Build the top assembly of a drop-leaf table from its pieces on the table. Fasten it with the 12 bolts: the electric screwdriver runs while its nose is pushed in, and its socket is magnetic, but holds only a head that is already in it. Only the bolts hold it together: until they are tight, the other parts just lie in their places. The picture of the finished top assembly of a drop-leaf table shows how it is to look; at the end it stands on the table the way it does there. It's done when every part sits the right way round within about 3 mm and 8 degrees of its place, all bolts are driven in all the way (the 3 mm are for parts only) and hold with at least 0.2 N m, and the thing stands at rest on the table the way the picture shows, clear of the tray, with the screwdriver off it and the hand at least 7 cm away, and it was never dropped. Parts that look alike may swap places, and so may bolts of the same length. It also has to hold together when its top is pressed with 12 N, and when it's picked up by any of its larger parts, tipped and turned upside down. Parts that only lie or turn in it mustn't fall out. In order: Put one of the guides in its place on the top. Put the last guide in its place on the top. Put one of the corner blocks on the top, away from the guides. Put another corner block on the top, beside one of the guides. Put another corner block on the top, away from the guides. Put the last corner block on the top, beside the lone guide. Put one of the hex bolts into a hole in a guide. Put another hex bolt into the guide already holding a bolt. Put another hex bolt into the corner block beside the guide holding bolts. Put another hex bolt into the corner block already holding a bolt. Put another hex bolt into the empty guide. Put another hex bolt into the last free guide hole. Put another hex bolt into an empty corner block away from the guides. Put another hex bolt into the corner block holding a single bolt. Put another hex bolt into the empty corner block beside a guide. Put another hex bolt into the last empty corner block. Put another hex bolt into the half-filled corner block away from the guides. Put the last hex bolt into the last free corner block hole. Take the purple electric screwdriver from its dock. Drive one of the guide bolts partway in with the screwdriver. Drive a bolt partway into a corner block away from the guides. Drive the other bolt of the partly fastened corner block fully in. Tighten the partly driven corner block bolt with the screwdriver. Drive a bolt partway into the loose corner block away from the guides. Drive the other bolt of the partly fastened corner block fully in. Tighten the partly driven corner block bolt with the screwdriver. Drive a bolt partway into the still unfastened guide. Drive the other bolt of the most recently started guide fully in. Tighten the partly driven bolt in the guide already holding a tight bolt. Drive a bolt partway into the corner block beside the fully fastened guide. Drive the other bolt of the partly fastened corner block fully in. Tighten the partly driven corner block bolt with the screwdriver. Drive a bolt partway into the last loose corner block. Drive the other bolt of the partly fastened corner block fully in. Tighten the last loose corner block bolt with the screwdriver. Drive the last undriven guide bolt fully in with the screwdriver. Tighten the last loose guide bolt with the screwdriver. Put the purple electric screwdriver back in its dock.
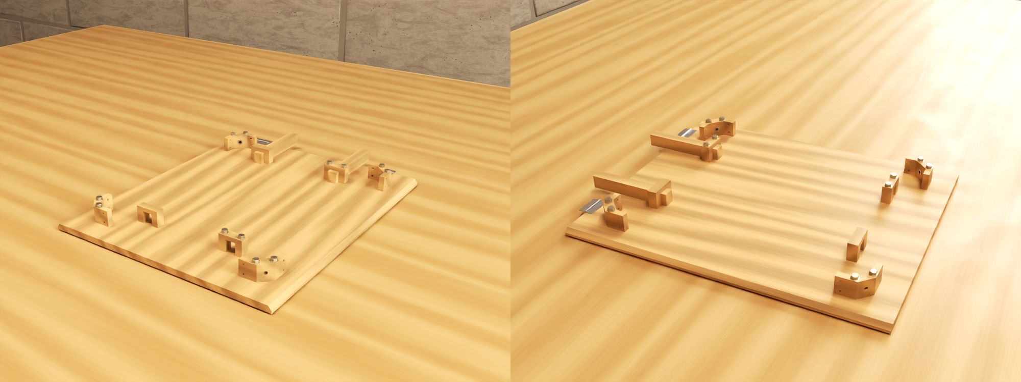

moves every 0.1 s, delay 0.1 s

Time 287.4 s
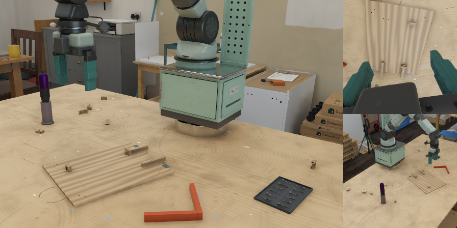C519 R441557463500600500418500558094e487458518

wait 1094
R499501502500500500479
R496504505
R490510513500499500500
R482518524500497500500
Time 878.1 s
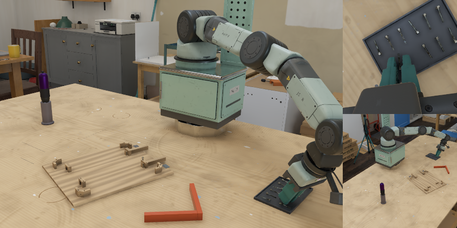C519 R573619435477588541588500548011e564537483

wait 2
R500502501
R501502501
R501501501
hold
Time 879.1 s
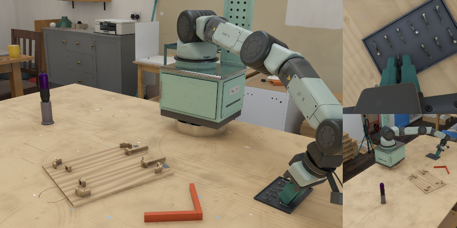C519 R574619435477588541588500548011e564537483

R500502500
hold
R500501500
hold
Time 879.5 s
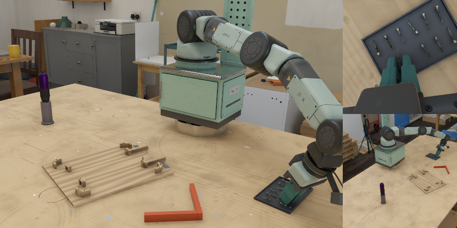C519 R574619435477588541588500548011e564537483

hold
hold
hold
hold
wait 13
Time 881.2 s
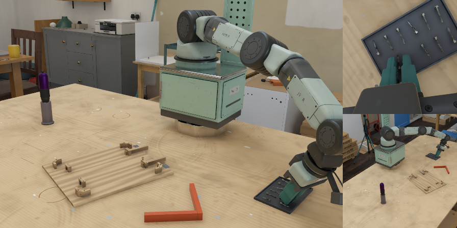C519 R574619435477588541588500548011e564537483

R499501501
hold
hold
R499501500
hold
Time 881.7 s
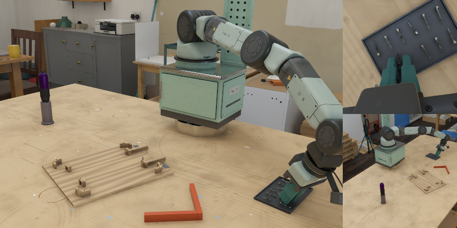C519 R574619435477588541588500548011e564536483

hold
hold
R500501500
hold
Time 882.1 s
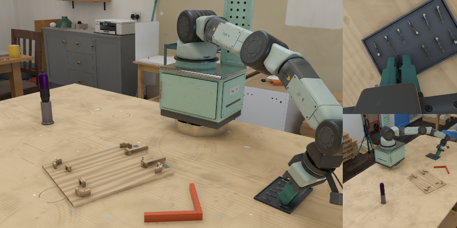C519 R573619435477588541588500548011e564537483

R500502500
hold
R500502500
hold
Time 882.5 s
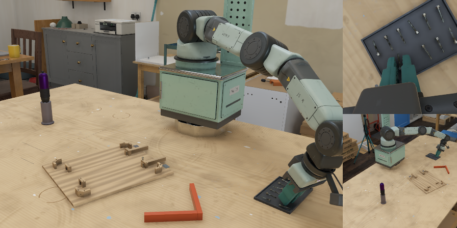C519 R574619435477588541588500548011e564537483

hold
hold
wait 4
Re497497498
hold
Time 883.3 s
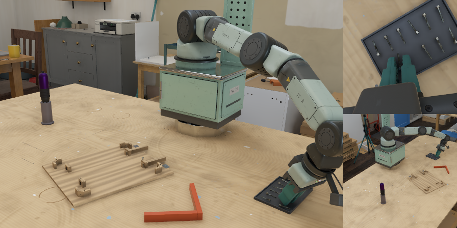C519 R574619435477588541588500548011e564538483

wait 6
R500501500500500500489
hold
hold
R499501500
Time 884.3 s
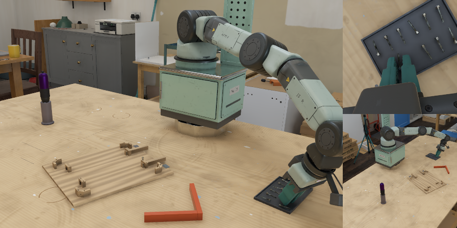C519 R574619435477588542588500548008e563538483

hold
hold
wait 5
Re498497499
hold
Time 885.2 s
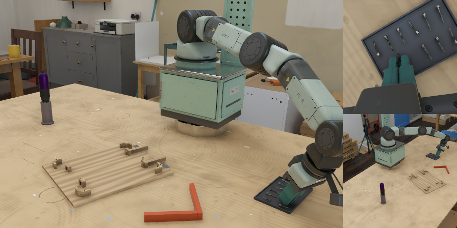C519 R573619435477588541588500548006e564537483

hold
hold
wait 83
R500498500
R500492500
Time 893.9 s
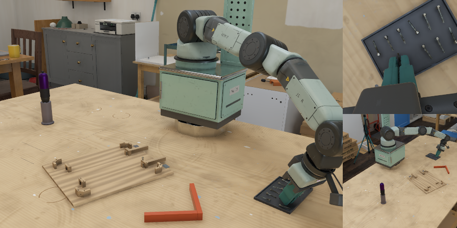C519 R573619435477588541588500548006e563537483

R499483501499498500500
R495476503497493499500e511450504
R492475505496488497500
R490480506495484496500
